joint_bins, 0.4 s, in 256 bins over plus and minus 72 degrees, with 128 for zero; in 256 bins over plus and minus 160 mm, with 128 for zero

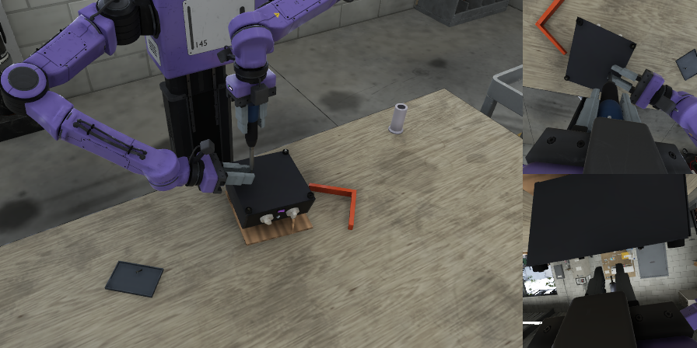R joints 74 65 74 111 -6 -33 82, 452 -94 149, 15 93 -35, -99 16 0, 20. L joints 115 3 76 81 -32 -99 106, 455 -80 302, 0 0 -100, 3 -100 0, 34. Torso joints 768. Base. Camera 1193 -460 919, -64 35 -68, 48 88 1

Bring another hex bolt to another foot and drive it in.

128 130 128 128 129 126 128 55 128 128 128 128 128 128 128 0 128 128 128 128
